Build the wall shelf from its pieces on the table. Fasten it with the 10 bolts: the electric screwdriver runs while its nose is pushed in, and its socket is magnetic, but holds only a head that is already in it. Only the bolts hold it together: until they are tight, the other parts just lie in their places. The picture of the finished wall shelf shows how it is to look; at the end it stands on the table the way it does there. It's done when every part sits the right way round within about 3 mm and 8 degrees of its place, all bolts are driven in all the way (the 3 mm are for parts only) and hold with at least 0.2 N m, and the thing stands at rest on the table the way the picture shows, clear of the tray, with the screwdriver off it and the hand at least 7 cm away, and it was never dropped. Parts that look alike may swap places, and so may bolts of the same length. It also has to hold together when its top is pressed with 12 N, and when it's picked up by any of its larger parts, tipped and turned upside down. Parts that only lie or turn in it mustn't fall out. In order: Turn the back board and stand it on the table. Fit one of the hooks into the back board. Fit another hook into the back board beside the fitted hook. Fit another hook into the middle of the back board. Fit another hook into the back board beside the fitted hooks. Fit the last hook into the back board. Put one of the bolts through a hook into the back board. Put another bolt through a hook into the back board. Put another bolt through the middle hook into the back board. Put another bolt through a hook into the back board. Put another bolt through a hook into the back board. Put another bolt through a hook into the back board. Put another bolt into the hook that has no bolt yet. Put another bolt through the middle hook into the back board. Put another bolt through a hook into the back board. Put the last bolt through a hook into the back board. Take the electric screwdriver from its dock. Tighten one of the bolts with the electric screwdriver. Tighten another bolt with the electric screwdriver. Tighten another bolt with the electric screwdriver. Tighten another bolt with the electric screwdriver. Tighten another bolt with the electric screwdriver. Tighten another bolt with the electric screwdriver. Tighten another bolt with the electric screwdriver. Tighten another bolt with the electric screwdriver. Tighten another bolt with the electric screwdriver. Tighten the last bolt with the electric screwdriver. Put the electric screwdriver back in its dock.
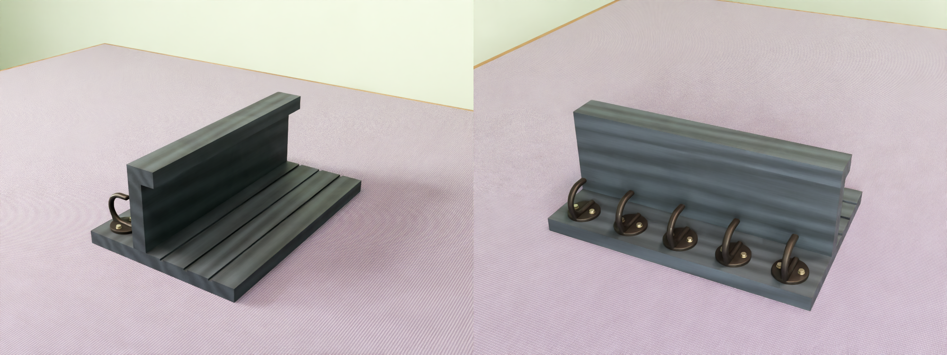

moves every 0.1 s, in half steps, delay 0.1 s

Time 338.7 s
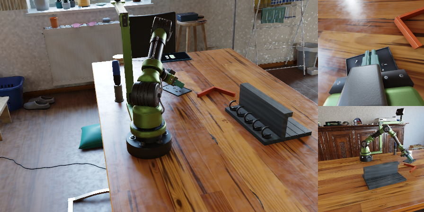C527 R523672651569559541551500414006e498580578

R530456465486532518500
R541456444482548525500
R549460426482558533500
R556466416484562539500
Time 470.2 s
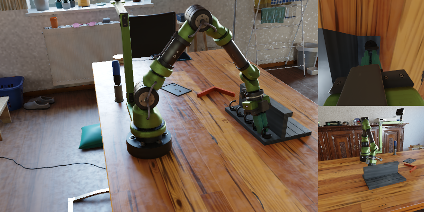C527 R592670523523594474413508452010e528560520

R490458512
R482452522501500501500
R473454538503500503503
R463462558504500504500
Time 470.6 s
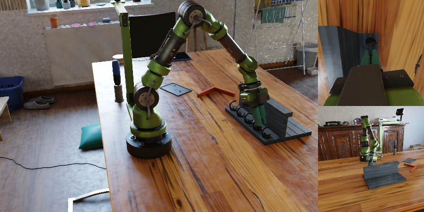C527 R589662526523594474413508452010e522556519

R453472573505500506500
R445482585505500506500
R441490589505500506500
R438496589507500507500
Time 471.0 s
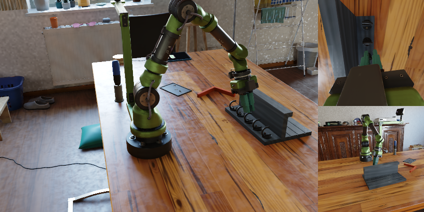C527 R580656541520596478412507453013e516553522

R438500589507500507500
R441502589507500505500e498502518
R442504591507500505500
R444504589507500507500
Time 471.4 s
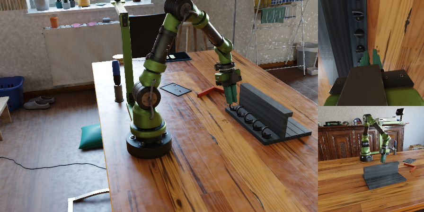C527 R567655560516597482412505453013e513552527

R442506591507500507500
R442508594508500506500
R441512595507500505500
R441514592507500505500
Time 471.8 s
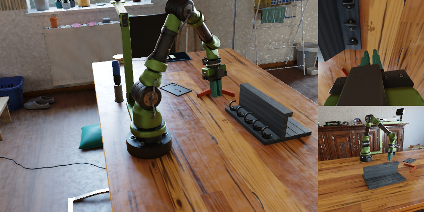C527 R555657580511598487412504453013e515554533

R439516591507500507500
R438518589507500507500
R439520591508500506500e513528547
R442520591508500506500
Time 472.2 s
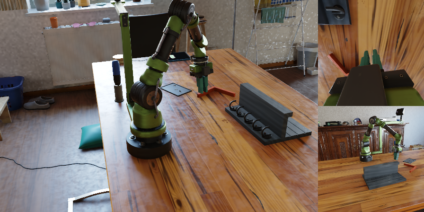C527 R542660599507599491412502453013e517559543

R445522588507498505500
R447528587507498505500
R451534583508500506500
R458538576507500505500
